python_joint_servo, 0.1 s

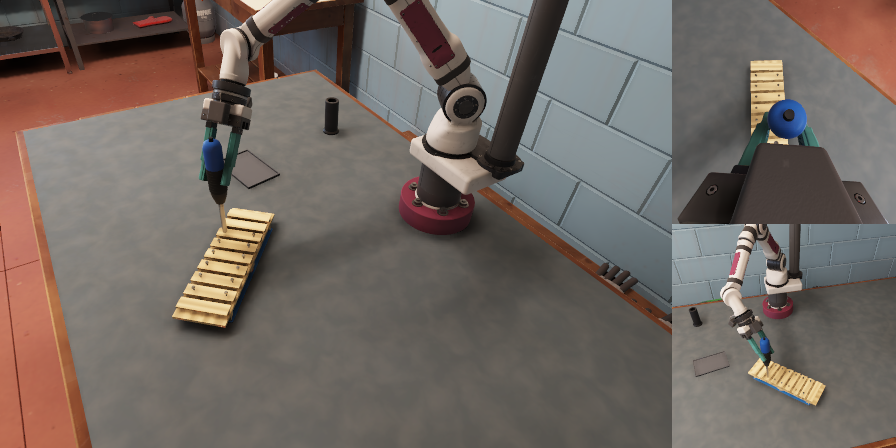R joints 32 33 96 31 57 -117, 470 -132 177, 44 37 -82, 64 -77 0, 34. Camera 667 580 685, -42 -63 -66, -85 53 4
arm.servo_j([0.550, 0.569, 1.677, 0.546, 1.000, -2.050])
arm.gripper.move(0.034)

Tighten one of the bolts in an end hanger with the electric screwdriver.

arm.servo_j([0.549, 0.573, 1.680, 0.551, 0.994, -2.053])
arm.gripper.move(0.000)
